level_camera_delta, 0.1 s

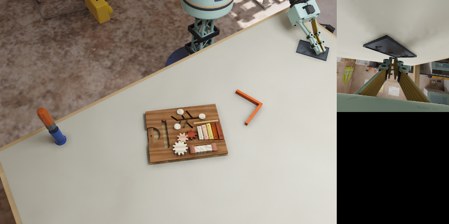R 732 1065 1071, 33 40 -85, 93 0 36, 6. Base. Camera 1103, -1 83 55, 100 1 0

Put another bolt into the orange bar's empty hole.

R474482475505508501499
